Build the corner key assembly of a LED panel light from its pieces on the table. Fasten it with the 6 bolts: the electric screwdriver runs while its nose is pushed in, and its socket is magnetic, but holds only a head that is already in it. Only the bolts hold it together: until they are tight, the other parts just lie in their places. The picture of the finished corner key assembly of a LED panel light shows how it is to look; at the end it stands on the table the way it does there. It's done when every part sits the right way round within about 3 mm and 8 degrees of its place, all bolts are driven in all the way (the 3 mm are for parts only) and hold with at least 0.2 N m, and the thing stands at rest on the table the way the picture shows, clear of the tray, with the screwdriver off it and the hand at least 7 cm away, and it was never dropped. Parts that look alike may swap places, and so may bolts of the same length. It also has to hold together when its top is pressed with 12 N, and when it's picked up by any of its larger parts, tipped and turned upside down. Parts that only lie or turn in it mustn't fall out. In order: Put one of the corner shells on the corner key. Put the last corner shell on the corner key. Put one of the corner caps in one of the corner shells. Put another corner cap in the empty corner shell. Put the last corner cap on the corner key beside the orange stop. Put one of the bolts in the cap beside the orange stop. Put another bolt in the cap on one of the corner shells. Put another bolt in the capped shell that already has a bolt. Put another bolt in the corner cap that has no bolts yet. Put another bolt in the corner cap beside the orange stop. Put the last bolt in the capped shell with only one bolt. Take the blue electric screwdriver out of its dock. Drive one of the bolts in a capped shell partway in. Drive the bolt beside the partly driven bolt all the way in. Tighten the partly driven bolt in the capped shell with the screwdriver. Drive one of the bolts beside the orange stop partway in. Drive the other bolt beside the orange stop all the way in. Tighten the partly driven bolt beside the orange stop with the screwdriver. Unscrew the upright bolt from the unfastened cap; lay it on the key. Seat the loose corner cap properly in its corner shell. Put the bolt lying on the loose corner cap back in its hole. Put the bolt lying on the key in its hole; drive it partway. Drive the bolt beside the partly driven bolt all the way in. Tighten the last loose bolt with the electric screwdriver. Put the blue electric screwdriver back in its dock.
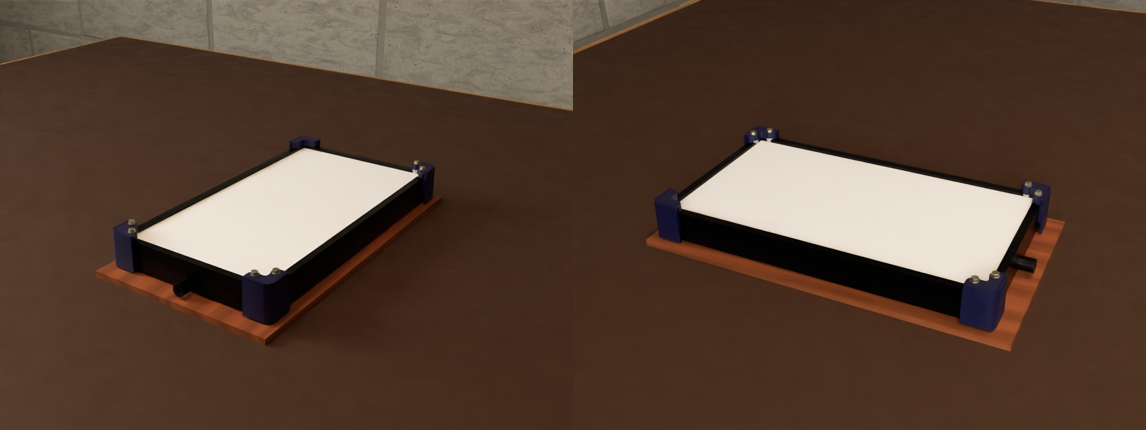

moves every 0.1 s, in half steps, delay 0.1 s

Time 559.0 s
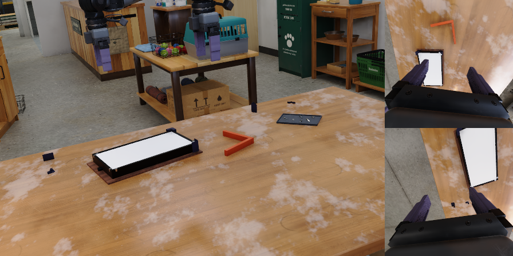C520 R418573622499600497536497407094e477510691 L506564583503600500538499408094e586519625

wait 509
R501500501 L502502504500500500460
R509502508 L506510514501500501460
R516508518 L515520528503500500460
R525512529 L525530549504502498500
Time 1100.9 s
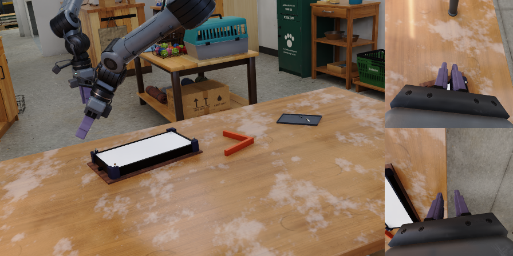C520 R396608640500600503448497585028e391504707 L405611567442581488486505599013e498520531

L515504490497508489500
L522506483497514483500
L531508477497516477500
L536510471495518473500
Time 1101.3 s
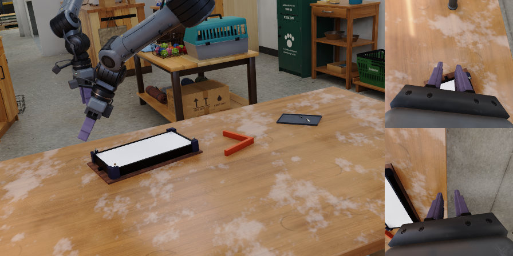C520 R396608640500600503448497585028e391504707 L408612565448585490493508599034e498518529

L540512469497518469500
L542512471499518469500
L543512472501516467500
L543510472504514467500
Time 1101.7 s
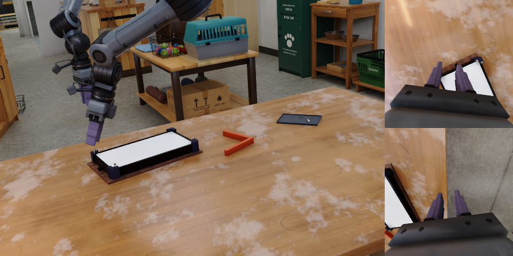C520 R396608640500600503448497585028e391504707 L418614558469595494510509599034e495514529

L542512474504512467500
L540520472506512467500
L536534479508510472500
L522550488504504482500
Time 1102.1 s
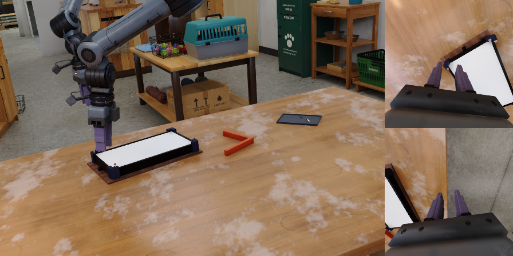C520 R396608640500600503448497585028e391504707 L427618552492600500521501598034e491513533

L510554496500502492500
L503540500
L500524500500500500500
L500514500
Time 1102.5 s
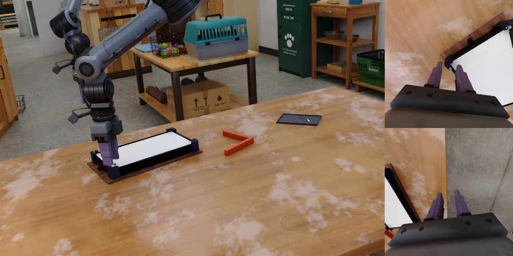C520 R396608640500600503448497585028e391504707 L429628551499600501523499597034e489518540

L499508501
hold
L499502501
hold
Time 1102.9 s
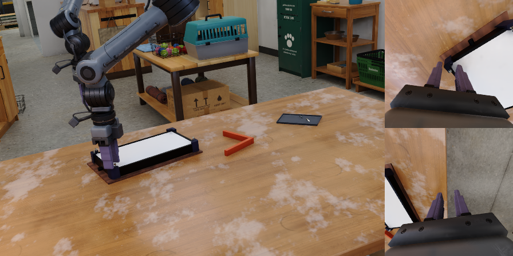C520 R396608640500600503448497585028e391504707 L429629551499600502523499597034e488519540

L500500500
hold
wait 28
L500502500
L503508503
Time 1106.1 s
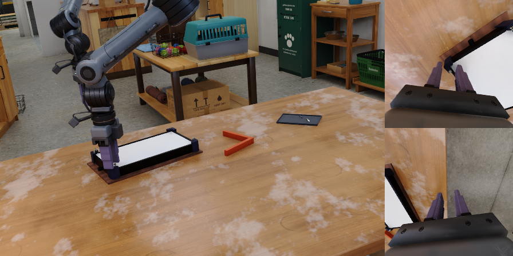C520 R396608640500600503448497585028e391504707 L429629551498600502523499597034e488519541

L504512504
L503512503
L501508501
L499502501
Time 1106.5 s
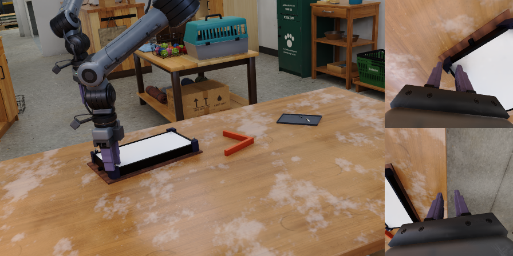C520 R396608640500600503448497585028e391504707 L430632552499600502523499597034e488520542

L497498503
hold
hold
hold
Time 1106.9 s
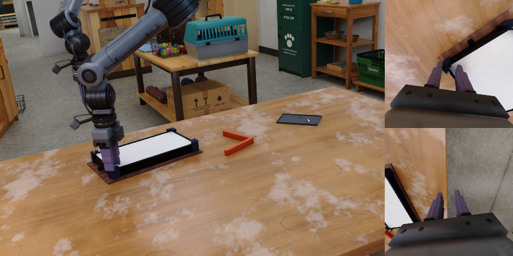C520 R396608640500600503448497585028e391504707 L429631552498600502523499597034e488520542

L499500499
L497500494
L497500492
L497500494
L499500499
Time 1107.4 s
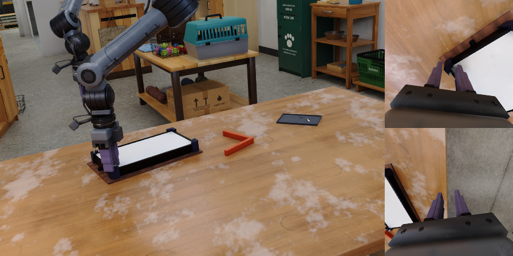C520 R396608640500600503448497585028e391504707 L429631551499600502523499597034e488520543

hold
L500500500500500500497
hold
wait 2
L500500500500500500497
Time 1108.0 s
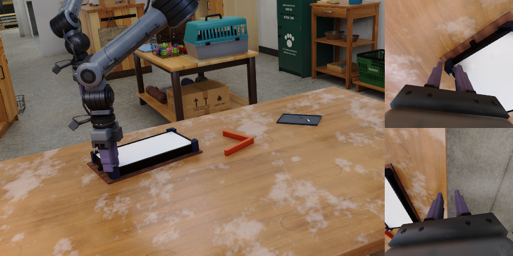C520 R396608640500600503448497585028e391504707 L429631551498600502523499597031e488520543

hold
L500500500500500500497
hold
L500500500500500500497
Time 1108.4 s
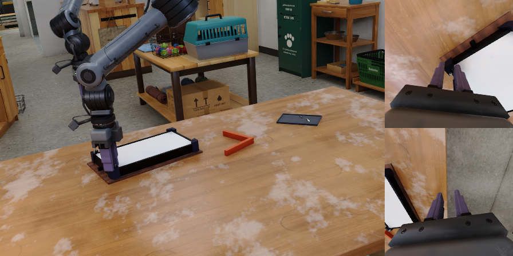C520 R396608640500600503448497585028e391504707 L429631551498600502523499597025e488520543

hold
L500500500500500500497
hold
L500500500500500500497
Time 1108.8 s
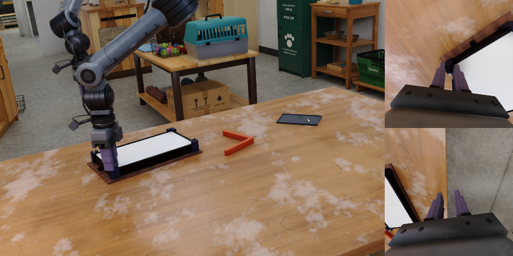C520 R396608640500600503448497585028e391504707 L429631551498600502523499597021e488520543

hold
hold
L500500500500500500507
hold
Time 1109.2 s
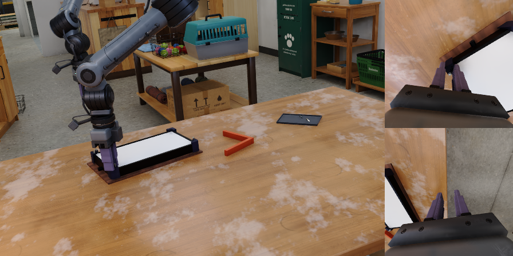C520 R396608640500600503448497585028e391504707 L429631551499600502523499597021e488520543

hold
hold
hold
hold
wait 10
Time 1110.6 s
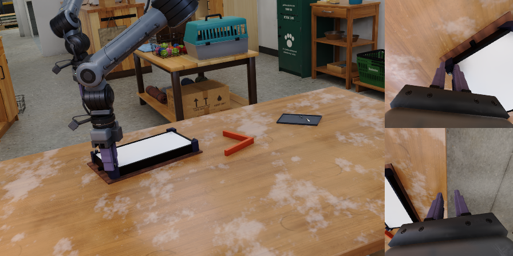C520 R396608640500600503448497585028e391504707 L429631551499600502523499597021e488520543

hold
hold
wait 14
L499500501
L497502503500500500515
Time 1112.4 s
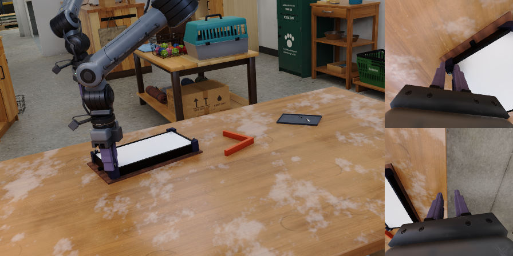C520 R396608640500600503448497585028e391504707 L429631551499600502523499597021e488520543

L497502503500500500507
hold
hold
hold
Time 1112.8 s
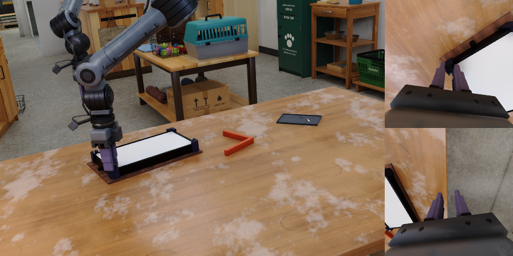C520 R396608640500600503448497585028e391504707 L428632551499600502523499597028e487520544

hold
hold
hold
hold
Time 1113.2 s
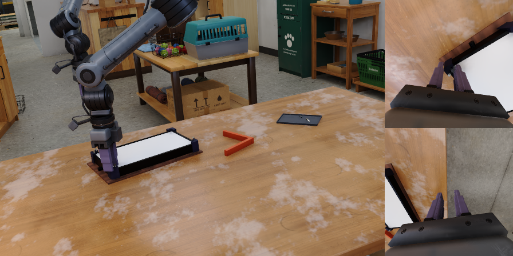C520 R396608640500600503448497585028e391504707 L428632551499600502523499597028e487520544

hold
hold
hold
hold
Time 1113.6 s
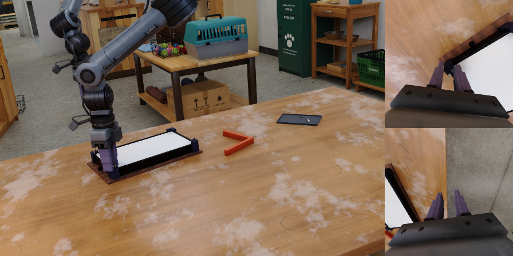C520 R396608640500600503448497585028e391504707 L428632551499600502523499597028e487520544

hold
hold
hold
hold
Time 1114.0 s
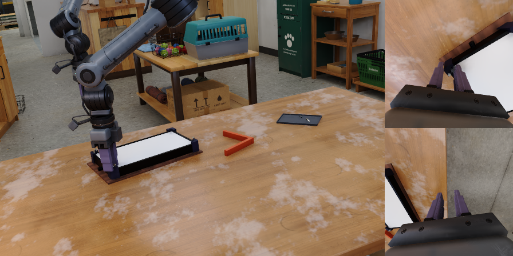C520 R396608640500600503448497585028e391504707 L428632551499600502523499597028e487520544

hold
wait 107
L500498500
L500490500
L500476500
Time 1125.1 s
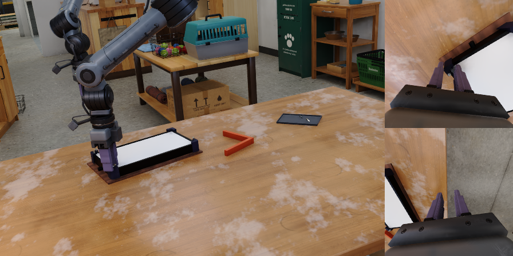C520 R396608640500600503448497585028e391504707 L428631551499600502523499597028e487520544

L501458499
L500444497
L500438500
L501438501
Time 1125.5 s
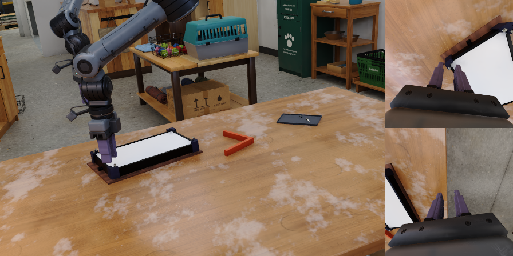C520 R396608640500600503448497585028e391504707 L428621551498600501523499597028e489513535

L500452500
L500470500
L499484501
hold
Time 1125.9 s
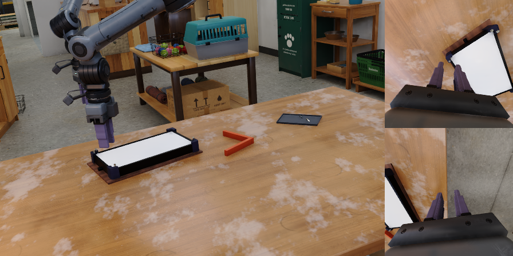C520 R396608640500600503448497585028e391504707 L428612551498600501523499597028e490509531

hold
hold
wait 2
B498503497
B494509489
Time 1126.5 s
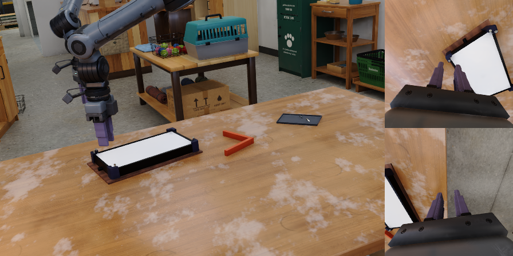C520 R396608640500600503448497585028e392504707 L428612551498600502523499597028e490509532

B489517479
B484525470
B479532461
B475539453
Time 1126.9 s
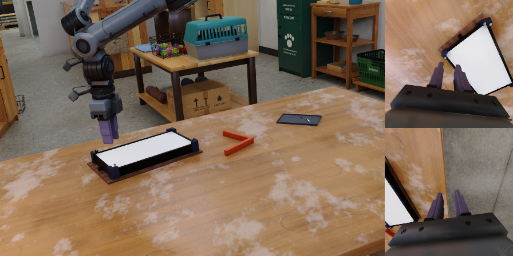C520 R409608647500600503456497590028e411504715 L433612556499600502531499595028e493509531

B472545446
B470550440
B468554436
B466556433
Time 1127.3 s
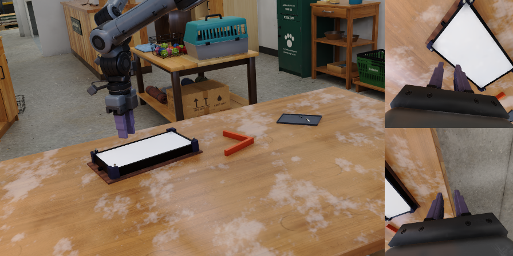C520 R438608659501600503472497596028e451504725 L445612565499600502548499588028e499509530

B465557431
L501500499 B465557431
B466557432
B468555434
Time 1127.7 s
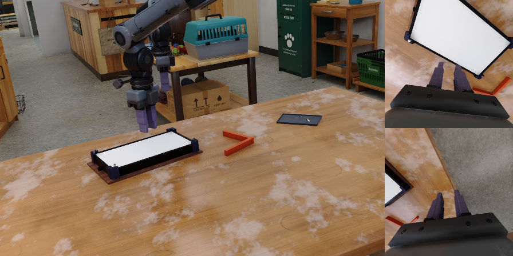C520 R474608666501600503493497600028e501504727 L461612573500600502565499576028e506509526

B470551438
B472546444
B474540451
B478534458
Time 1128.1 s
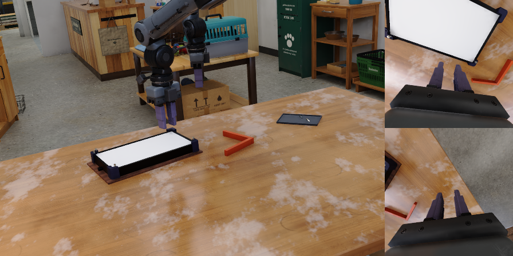C520 R504608665502600503511497599028e541504721 L474612576500600502578499563028e511509523

B482528466
B487520476
B492512486
hold
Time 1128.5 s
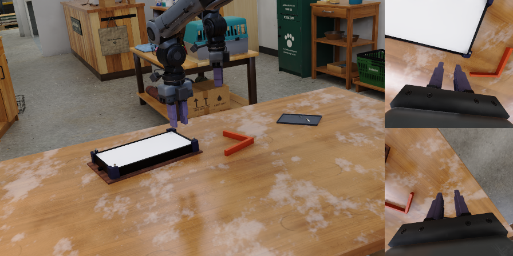C520 R517608663502600502519497598028e559504716 L481612576500600502582499557028e513509520

hold
hold
hold
hold
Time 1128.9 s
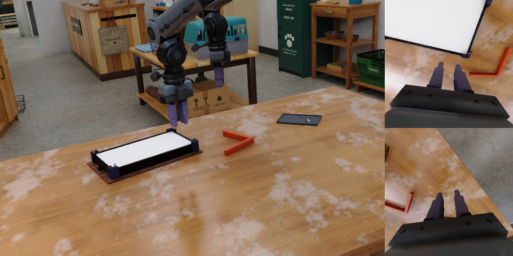C520 R517608664502600503519497598028e558504716 L480612577500600502582499557028e513509520

hold
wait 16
R500500500500500500493
R506500497499502499500 L503500497
R514502494496506496500 L507498490499502501500
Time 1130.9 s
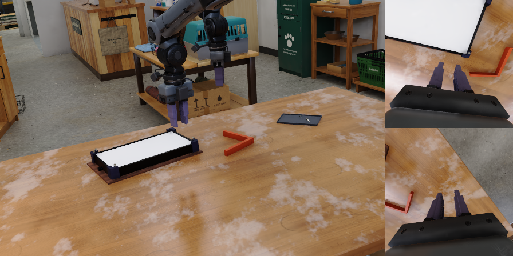C520 R517608663503600502520497598028e559504716 L481612576500600502582499557028e513509520

R527506492490512493504 L514498480499504501500
R541510489487520490493 L519496474499506501500
R552512486486524486500 L523496467497508500500
R558514483484524485500 L527494460496510502500
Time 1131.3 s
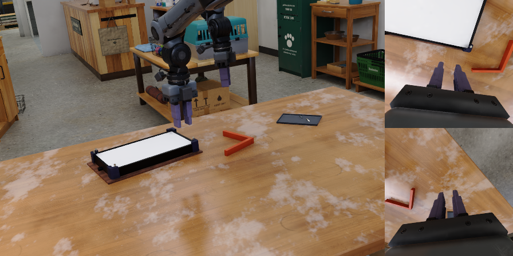C520 R524610661508599494530503595022e561504717 L484611572499600501585500553028e513509515

R558514483483526486504 L532492453496512502500
R560512483481528485500 L537494450496512502500
R562512485483528483500 L539496448497510500500
R561512486484526485500 L537496450497510500500
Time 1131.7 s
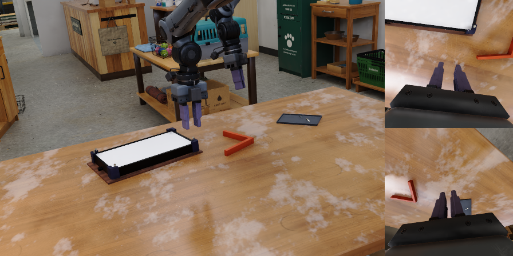C520 R539613657518596477552511585014e568501720 L493609560497600498589503545028e514507501

R560512483484526485500 L536494448497512500500
R563514483484528485496 L536494448497512500500
R560516483484528485500 L536494446499510499500
R558514483486528483500 L538496445499510499500
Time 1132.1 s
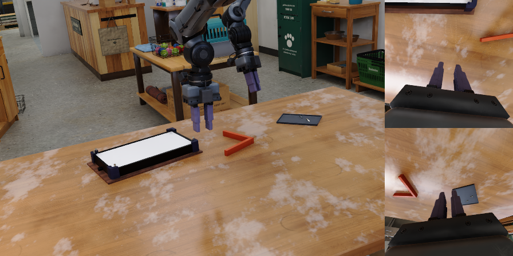C520 R552616654523589461570513570016e573499722 L501608548497600497593504537028e516505489

R556512485487528485506 L540496447499510499500
R562514487487528485515 L541498448499510499500
R565516485486528483500 L540498450499508499500
R563514483486528483500 L536498448500508497500
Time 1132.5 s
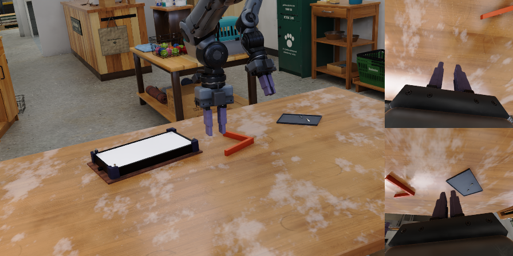C520 R565619650524582447585509552012e577499722 L509607537497600496595504530028e521503477

R565516485487528485500 L534498447500508497500
R568516484488528483493 L536496448500508497500
R572520483488528483493 L537496450501508499500
R568528482487528485500 L536498448501508499500
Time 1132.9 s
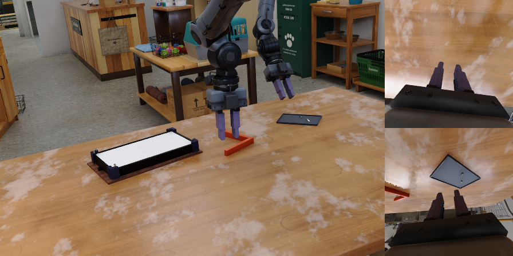C520 R580623647521573435595502532027e581501722 L517606525499600497597502524028e528501466

R556540485488522486500 L536500448503508497500
R537552491494514492493 L534500450504508498500
R517550494497508497500 L533498451504506498500
R504536498 L536498454503506497500
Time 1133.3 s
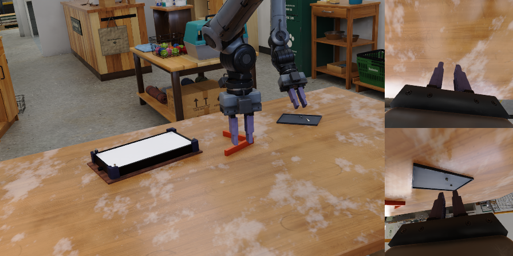C520 R588633644517568428598496520015e584511719 L525606514500600499598500519028e539498455

R497522503501500499497 L532498461504504498500
R496512504 L525502468503504500500e536486471
R497508503 L519502474
L511502483501502499500
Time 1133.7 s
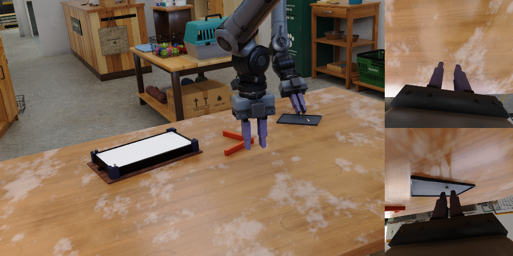C520 R588637645518568429598496520012e583514717 L531606506501600501599499516028e547495448

R499502501 L507502490
hold
hold
R500500500
hold
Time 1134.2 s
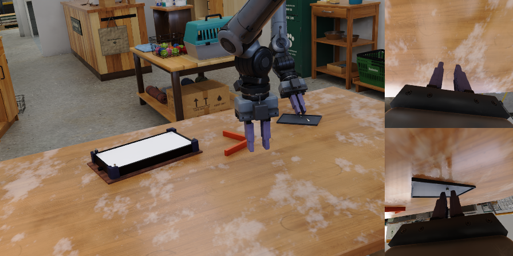C520 R588637645518568429598496520012e583514717 L532606505501600502599498515028e548495447

hold
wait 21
R500504500e492502500
R500508500
R497508500
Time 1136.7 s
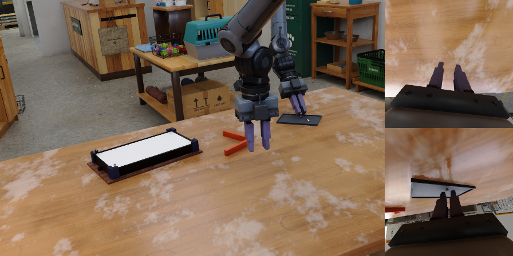C520 R588638645518568429598496520012e582515717 L532607505501600501599498515028e548495447

R500506500
hold
R503504500
R503502500500500500497
